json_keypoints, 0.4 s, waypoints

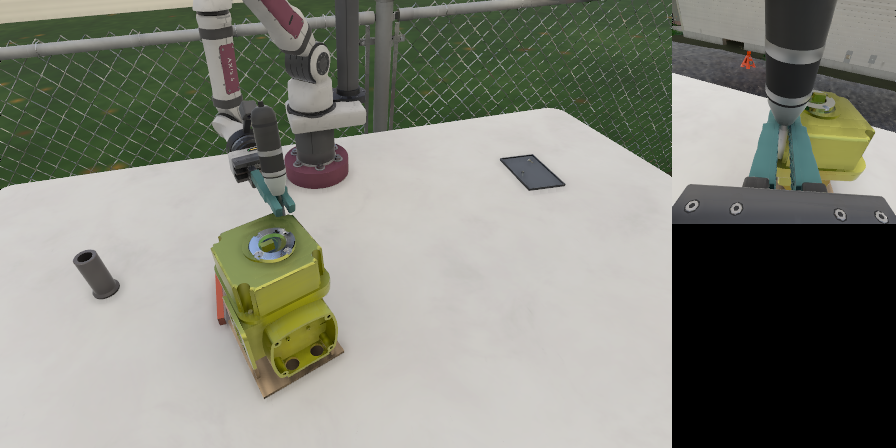R 400 -116 206, 95 27 -15, 28 -96 4, 10. Camera 866 -125 561, -74 15 -65, 22 97 -4
{"arm": {"points": [285.4, -147.9, 223.7, 395.6, -101.6, 205.3, 403.8, -129.9, 206.6]}}

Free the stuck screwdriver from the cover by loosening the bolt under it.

{"arm": {"points": [294.9, -146.7, 224.9, 406.3, -104.9, 206.6, 411.9, -124.1, 207.5]}}
